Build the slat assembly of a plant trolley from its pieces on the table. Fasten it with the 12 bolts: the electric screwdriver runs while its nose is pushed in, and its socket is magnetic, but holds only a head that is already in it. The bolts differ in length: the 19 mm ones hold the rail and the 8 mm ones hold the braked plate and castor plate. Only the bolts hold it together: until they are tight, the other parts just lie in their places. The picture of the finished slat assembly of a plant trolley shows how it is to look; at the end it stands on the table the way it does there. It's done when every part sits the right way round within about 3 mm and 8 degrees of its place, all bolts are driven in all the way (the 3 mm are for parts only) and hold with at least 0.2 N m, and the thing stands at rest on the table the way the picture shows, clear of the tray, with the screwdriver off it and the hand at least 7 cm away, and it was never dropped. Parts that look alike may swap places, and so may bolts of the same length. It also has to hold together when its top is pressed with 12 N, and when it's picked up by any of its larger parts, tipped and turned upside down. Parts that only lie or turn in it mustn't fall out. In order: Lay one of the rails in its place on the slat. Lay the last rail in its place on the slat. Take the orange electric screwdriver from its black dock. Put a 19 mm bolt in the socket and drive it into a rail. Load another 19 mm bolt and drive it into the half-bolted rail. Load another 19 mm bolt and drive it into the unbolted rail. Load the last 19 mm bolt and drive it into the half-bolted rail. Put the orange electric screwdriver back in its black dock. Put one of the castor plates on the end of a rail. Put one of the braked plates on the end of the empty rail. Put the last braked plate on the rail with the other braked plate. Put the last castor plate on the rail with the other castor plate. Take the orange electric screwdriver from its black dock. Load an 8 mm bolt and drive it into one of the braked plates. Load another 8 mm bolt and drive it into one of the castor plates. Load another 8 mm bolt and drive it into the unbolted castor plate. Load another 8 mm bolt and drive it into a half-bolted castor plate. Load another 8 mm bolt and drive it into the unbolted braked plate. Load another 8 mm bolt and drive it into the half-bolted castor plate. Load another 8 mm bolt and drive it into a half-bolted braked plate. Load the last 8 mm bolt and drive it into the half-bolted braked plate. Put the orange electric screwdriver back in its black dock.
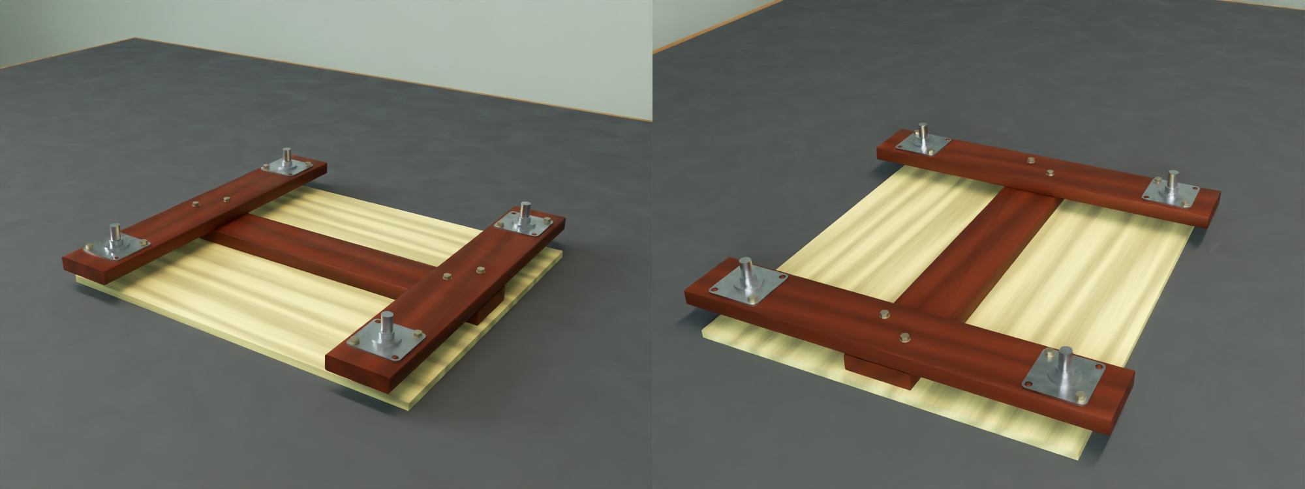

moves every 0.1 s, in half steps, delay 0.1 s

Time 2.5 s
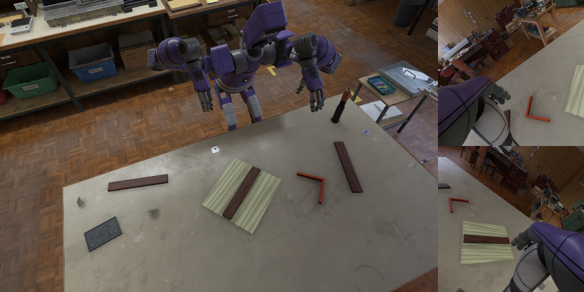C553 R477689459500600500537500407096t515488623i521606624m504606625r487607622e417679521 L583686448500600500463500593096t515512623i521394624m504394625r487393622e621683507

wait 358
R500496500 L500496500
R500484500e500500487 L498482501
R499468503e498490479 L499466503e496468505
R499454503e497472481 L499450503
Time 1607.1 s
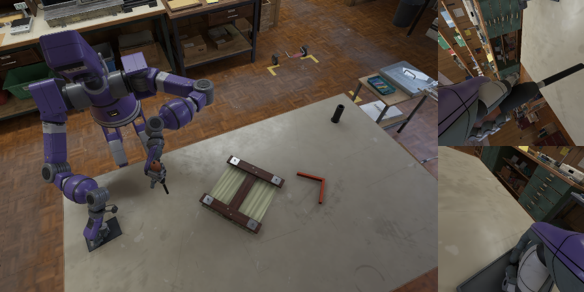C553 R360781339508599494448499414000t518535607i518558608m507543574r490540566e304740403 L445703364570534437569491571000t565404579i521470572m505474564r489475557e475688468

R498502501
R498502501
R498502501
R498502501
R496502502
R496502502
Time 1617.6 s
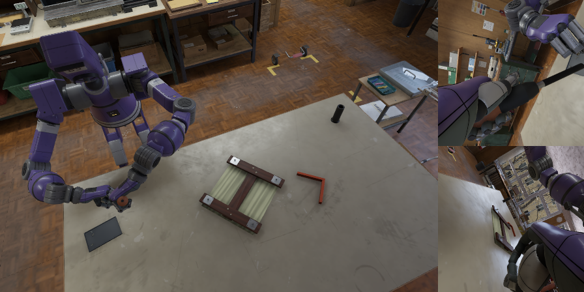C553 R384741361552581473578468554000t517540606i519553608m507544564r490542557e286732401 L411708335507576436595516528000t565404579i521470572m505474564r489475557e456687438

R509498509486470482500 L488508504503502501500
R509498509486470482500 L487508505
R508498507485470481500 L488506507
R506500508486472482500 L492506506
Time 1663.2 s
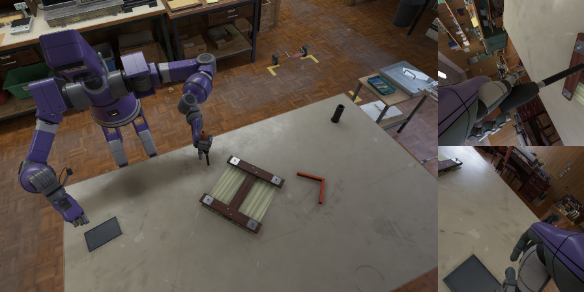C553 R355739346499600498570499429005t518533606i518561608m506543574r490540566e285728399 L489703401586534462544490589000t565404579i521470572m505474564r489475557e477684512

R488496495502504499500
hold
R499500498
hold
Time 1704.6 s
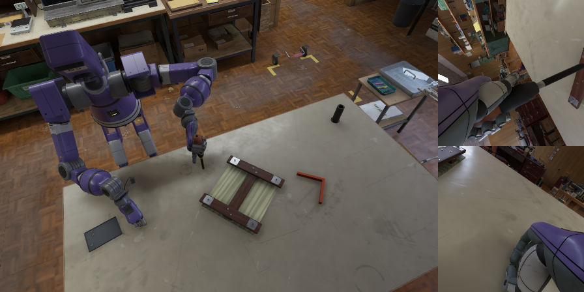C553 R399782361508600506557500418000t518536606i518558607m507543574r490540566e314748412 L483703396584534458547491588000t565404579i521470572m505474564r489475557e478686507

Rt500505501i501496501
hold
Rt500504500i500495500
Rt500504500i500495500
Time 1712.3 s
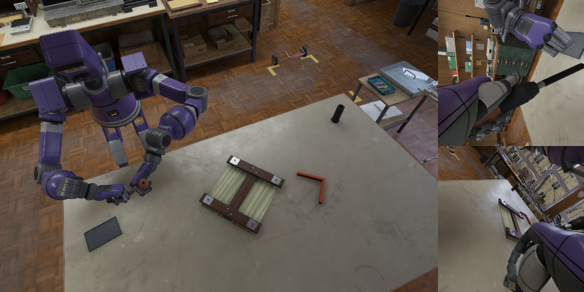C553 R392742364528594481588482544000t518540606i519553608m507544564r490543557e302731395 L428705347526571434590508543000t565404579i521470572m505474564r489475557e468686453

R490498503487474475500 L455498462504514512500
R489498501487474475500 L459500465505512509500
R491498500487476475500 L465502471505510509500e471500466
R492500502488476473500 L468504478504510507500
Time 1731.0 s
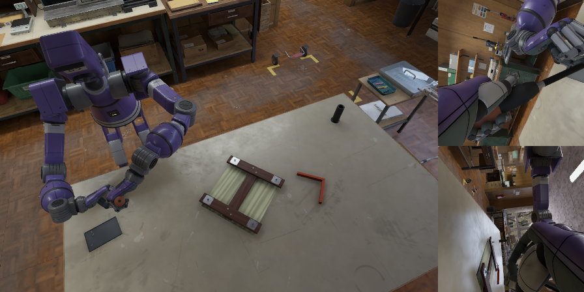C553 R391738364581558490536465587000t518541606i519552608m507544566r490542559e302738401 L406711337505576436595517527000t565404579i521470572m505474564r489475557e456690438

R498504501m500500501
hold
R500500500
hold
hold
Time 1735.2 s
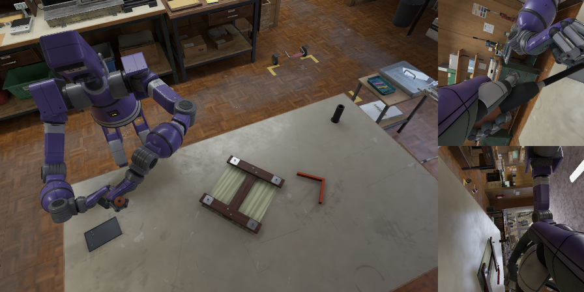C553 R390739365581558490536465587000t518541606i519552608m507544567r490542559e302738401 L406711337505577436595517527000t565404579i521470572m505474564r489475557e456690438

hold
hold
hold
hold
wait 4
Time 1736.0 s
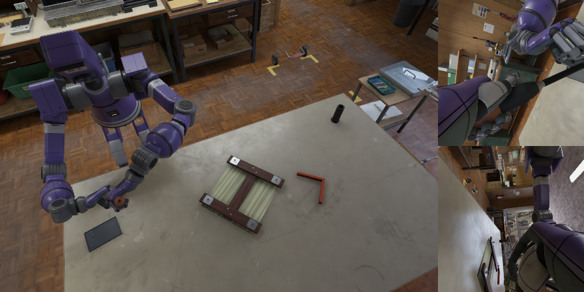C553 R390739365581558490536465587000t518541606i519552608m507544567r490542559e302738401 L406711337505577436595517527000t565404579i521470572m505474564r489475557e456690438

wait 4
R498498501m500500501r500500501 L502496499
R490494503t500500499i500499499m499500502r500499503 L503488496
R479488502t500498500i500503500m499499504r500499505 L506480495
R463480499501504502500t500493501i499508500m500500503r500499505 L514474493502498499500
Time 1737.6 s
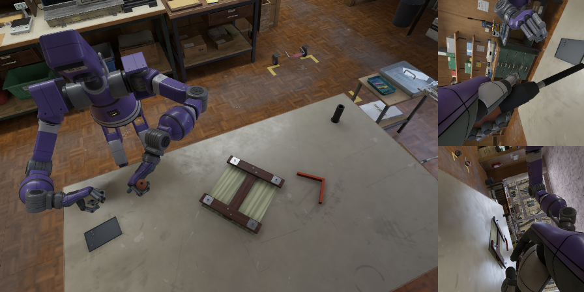C553 R371735356563571470568468566004t518533606i518561608m506544574r490540566e285735404 L428707351526572436589508545000t565404579i521470572m505474564r489475557e468685454

R459502470508536516500e459480504 L577510568498476488500
R462502470508534516500 L577508570498476488500
R467502472508534516500 L575510569498476488500
R472504476510534515500 L578514567498476488500
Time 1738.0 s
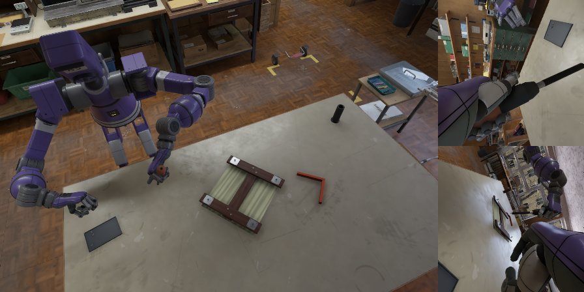C553 R362736349545580460586474545004t518533606i518561608m506544574r490540566e277731405 L445709366543567440580502560000t565404579i521470572m505474564r489475557e476685471

R479502482512534514500 L580514566498476488500
R484500486514534513500 L577512565498476488500
R488500490513536511500 L578512567498476488500
R493500495514534509500 L575512565498478488500
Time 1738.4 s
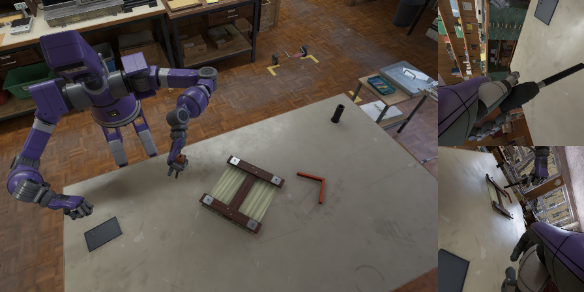C553 R357737345526588459596481519004t518533606i518561608m506544574r490540566e274728405 L463712380560561447568496573000t565404579i521470572m505474564r489475557e479686488

R496500497515536508500 L577512565498476488500
R497500499518536509500 L576514566498476488500
R499500498517534507500 L576514566498476488500
R499500498516534505500 L576514566498476488500
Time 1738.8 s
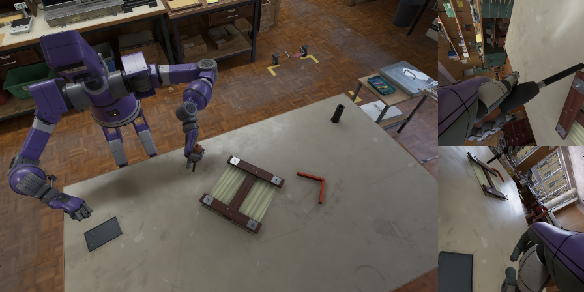C553 R355737345510593465599486491004t518533606i518561608m506544574r490540566e274727403 L480715395573553458554492584000t565404579i521470572m505474564r489475557e479686504

R496500497517534502500 L576512564498476488500
R496500497517534502500 L577510565496476488500
R498500496519534501500 L577510565496476488500
R498500496518534500500 L575512565498478488500
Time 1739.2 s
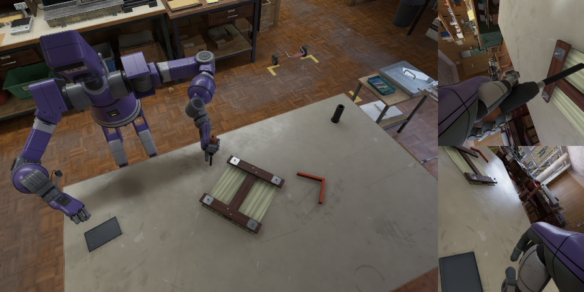C553 R354737345500597476593491465004t518533606i518561608m506544574r490540566e277726401 L497717409584545470538491592000t565404579i521470572m505474564r489475557e476685517

R495500496518536500500 L575514565498478488500
R495498496517534498500 L565516559497480490500e485498535
R495500496517532498500 L550520548498484492500
R494500497514528497500 L537530537499488494500
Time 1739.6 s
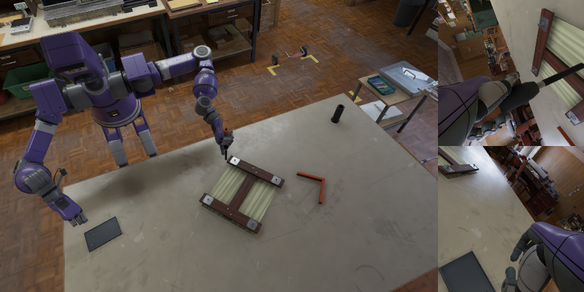C553 R353738345497599489581496442004t518533606i518561608m506544574r490540566e281727399 L512721422591537482523490597000t565404579i521470572m505474564r489475557e472683526

R495498496512526496500 L526536525498490496500
R496502497510520497500 L514542513
R496500497508514498500 L507538505500498500500
R497500499506510499500 L503528501
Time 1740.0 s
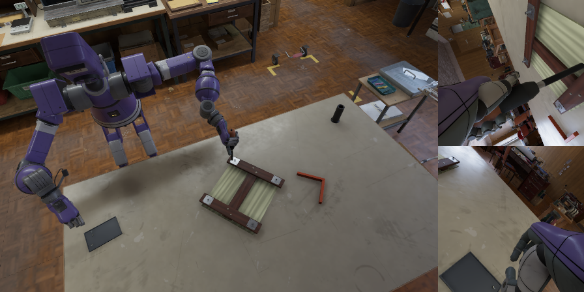C553 R352737344498600498569500428004t518533606i518561608m506544574r490540566e283728398 L518728427593534487517491598000t565404579i521470572m505474564r489475557e472683527

R497500499 L499516498
R499500498500502500500
hold
hold
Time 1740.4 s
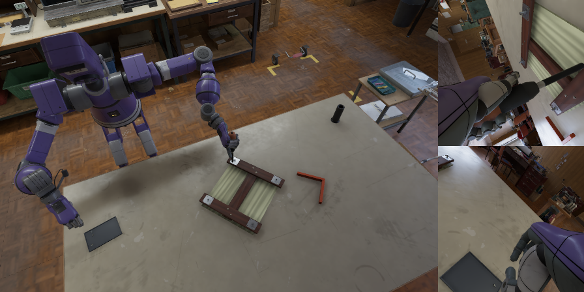C553 R352737344499600500567501425004t518533606i518561608m506544574r490540566e284728397 L518731427593534487517491598000t565404579i521470572m505474564r489475557e472684526

hold
hold
hold
hold
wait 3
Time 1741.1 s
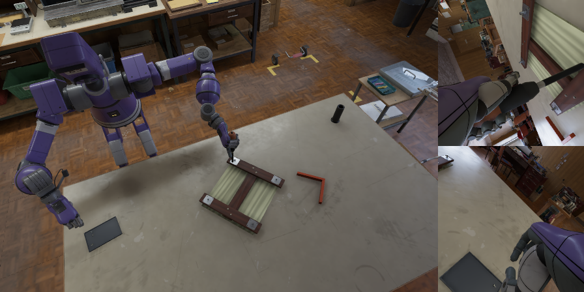C553 R352737344499600500567501426004t518533606i518561608m506544574r490540566e284728397 L518731427593534487517491598000t565404579i521470572m505474564r489475557e472684526

hold
hold
hold
hold
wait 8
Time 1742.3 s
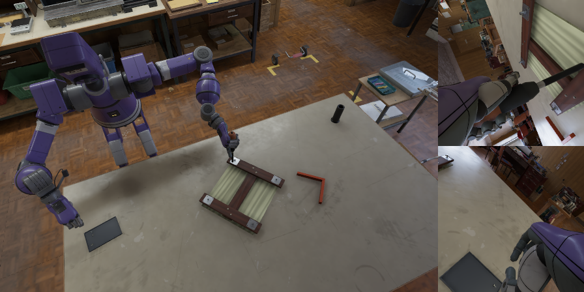C553 R352737344499600500567501426004t518533606i518561608m506544574r490540566e284728397 L518731427593534487517491598000t565404579i521470572m505474564r489475557e472684526

hold
hold
hold
hold
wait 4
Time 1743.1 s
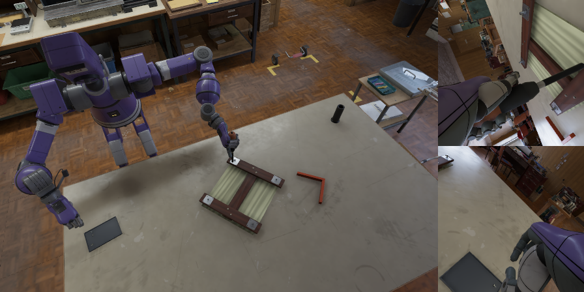C553 R352737344499600500567501426004t518533606i518561608m506544574r490540566e284728397 L518731427593534487517491598000t565404579i521470572m505474564r489475557e472684526

hold
hold
hold
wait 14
L504502500
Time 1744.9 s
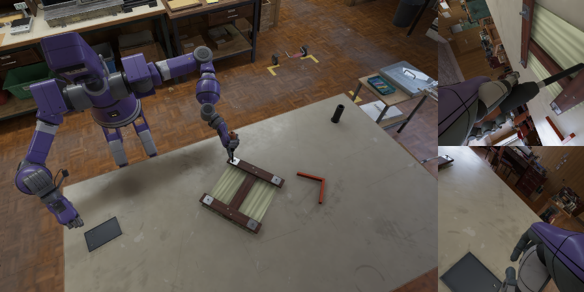C553 R352737344499600500567501426004t518533606i518561608m506544574r490540566e284728397 L518731427593534487517491598000t565404579i521470572m505474564r489475557e472684526

L511504499
L517506498
L519506497
L517506498
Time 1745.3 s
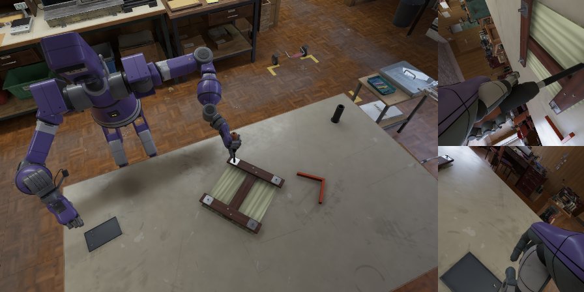C553 R352737344499600500567501426004t518533606i518561608m506544574r490540566e284728397 L521733427593534487517491598000t565404579i521470572m505474564r489475557e472684525

L508506498
L502504499
L500502500
L500502500
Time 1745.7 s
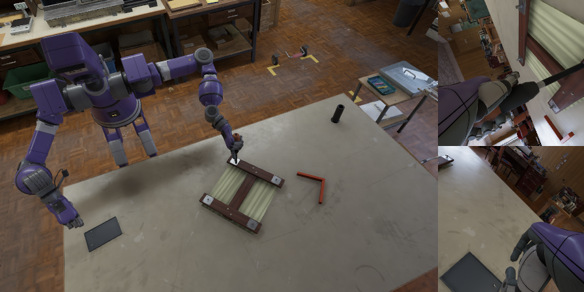C553 R352737344499600500567501426004t518533606i518561608m506544574r490540566e284728397 L522734426593534487517491598000t565404579i521470572m505474564r489475557e473685524

L500502500
L500502500
hold
hold
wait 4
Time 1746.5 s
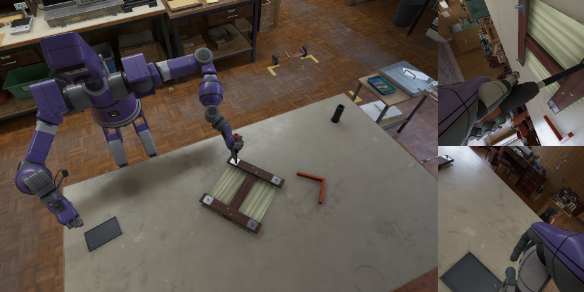C553 R352737344499600500567501426004t518533606i518561608m506544574r490540566e284728397 L522734426593534487517491598000t565404579i521470572m505474564r489475557e473685524

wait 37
L499502498
hold
L500502496
L500502496
R500502500 L498502496
hold
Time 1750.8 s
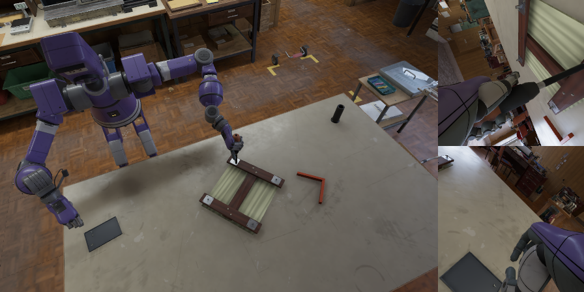C553 R352737344499600500567501426004t518533606i518561608m506544574r490540566e284728397 L522734426593534487517490598000t565404579i521471571m505474564r489475557e473685524

R500500500 L498502496
hold
hold
L500496500
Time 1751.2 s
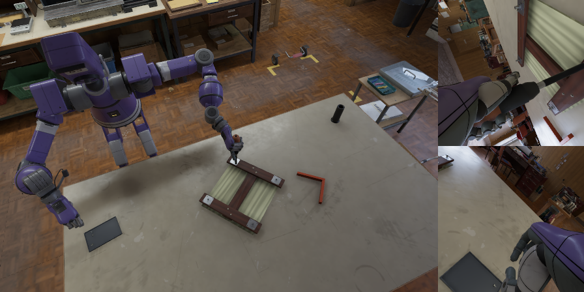C553 R352737344499600500567501426004t518533606i518561608m506544574r490540566e284728397 L522735425593534487517490598000t565404579i521471571m505474564r489475557e473685523

L500498504
L501500506
hold
hold
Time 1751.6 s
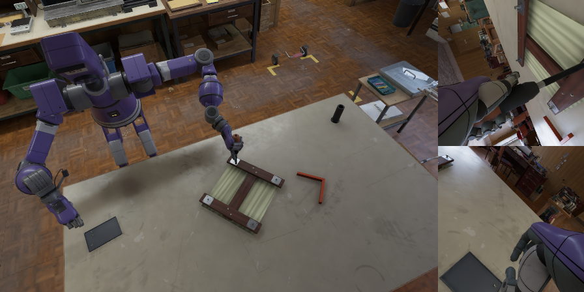C553 R352737344499600500567501426004t518533606i518561608m506544574r490540566e284728397 L522735426593534487517490598000t565404579i521471571m505474564r489475557e473685524

hold
L500498500
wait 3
L500500500
L500506500
L500510500
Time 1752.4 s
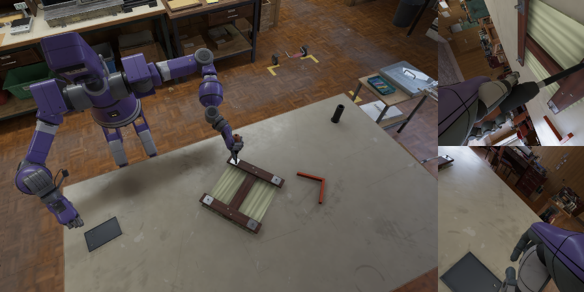C553 R352737344499600500567501426004t518533606i518561608m506544574r490540566e284728397 L522735426593534487517491598000t565404579i521471571m505474564r489475557e473685524

L500510500
L500512500
hold
hold
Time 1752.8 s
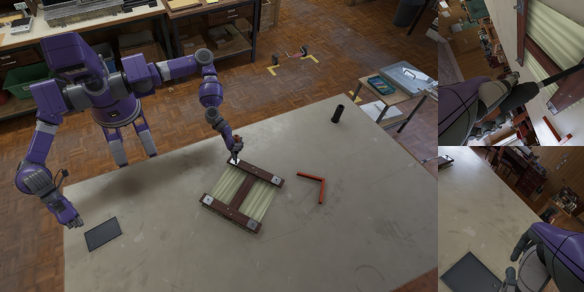C553 R352737344499600500567501426004t518533606i518561608m506544574r490540566e284728397 L522736426593534487517491598000t565404579i521471571m505474564r489475557e473685523

hold
hold
L498508501
hold
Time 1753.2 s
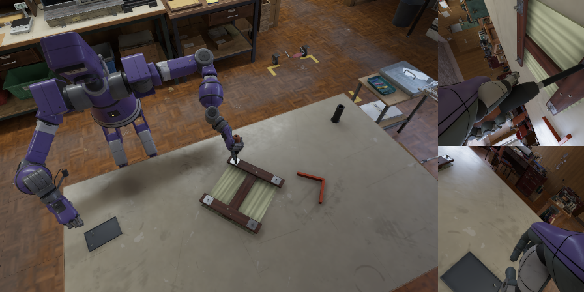C553 R352737344499600500567501426004t518533606i518561608m506544574r490540566e284728397 L522736426593535487517491598000t565404579i521471571m505474564r489475557e473685523

hold
L500510500
hold
hold
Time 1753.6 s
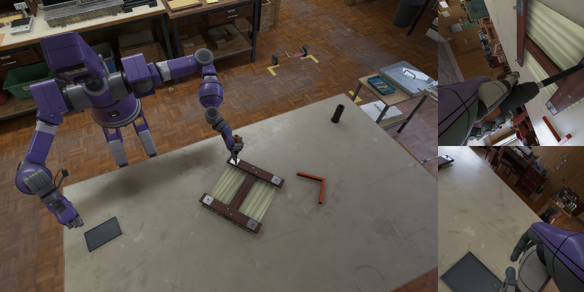C553 R352737344499600500567501426004t518533606i518561608m506544574r490540566e284728397 L522736426593534487517491598000t565404579i521471571m505474564r489475557e473685523

hold
hold
L498508501
hold
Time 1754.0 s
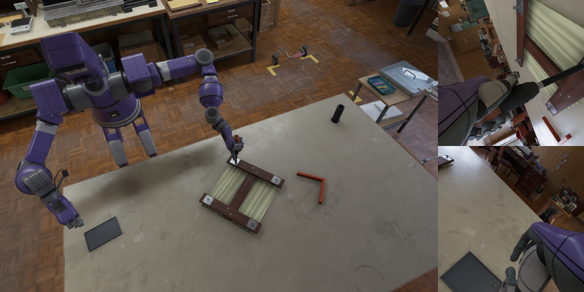C553 R352737344499600500567501426004t518533606i518561608m506544574r490540566e284728397 L522736426593535487517491598000t565404579i521471571m505474564r489475557e473685523

hold
hold
hold
L500510500
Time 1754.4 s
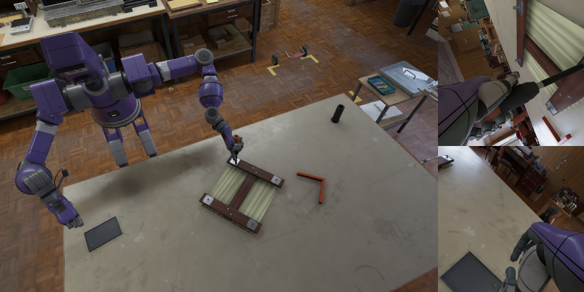C553 R352737344499600500567501426004t518533606i518561608m506544574r490540566e284728397 L522736426593535487517491598000t565404579i521471571m505474564r489475557e473685523

hold
L498508501
L498508501
hold
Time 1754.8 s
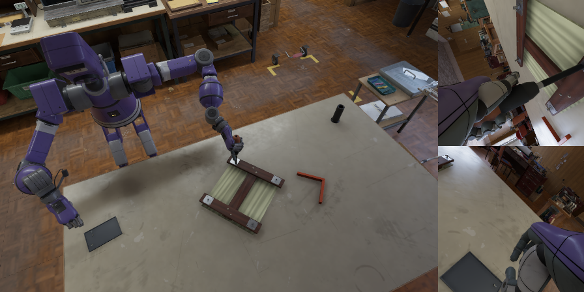C553 R352737344499600500567501426004t518533606i518561608m506544574r490540566e284728397 L522737426593535487517491598000t565404579i521471571m505474564r489475557e473685523

hold
L500510500
hold
hold
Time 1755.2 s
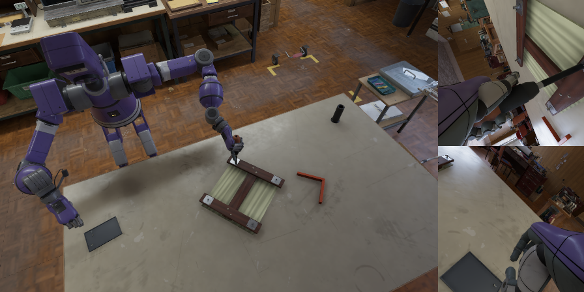C553 R352737344499600500567501426004t518533606i518561608m506544574r490540566e284728397 L523737426593535487517491598000t565404579i521471571m505474564r489475557e473685523

hold
hold
hold
hold
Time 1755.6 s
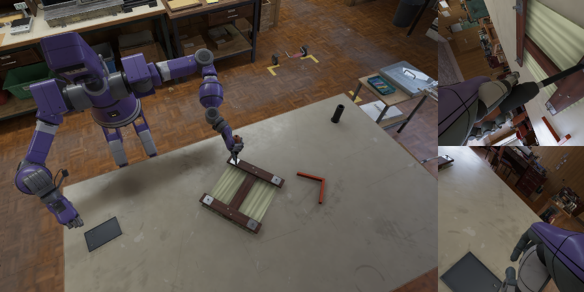C553 R352737344499600500567501426004t518533606i518561608m506544574r490540566e284728397 L523737426593535487517491598000t565404579i521471571m505474564r489475557e473686523

hold
L498510501
hold
hold
